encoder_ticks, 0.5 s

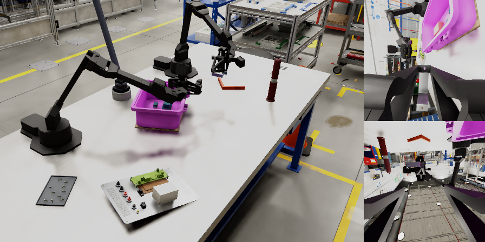R joints 37 34 81 104 63 -119, 425 26 216, -12 99 0, -99 -12 0, 66. L joints 6 10 116 82 76 -31, 412 234 187, 1 -97 -25, -6 25 -97, 18. Camera 1162 -1195 852, -47 72 -52, 83 56 3
2469,2436,2972,3232,2767,696,66,2121,2156,3371,2981,2910,1697,18

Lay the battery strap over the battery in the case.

2469,2436,2972,3232,2767,696,66,2283,2221,3311,3137,2910,1641,8
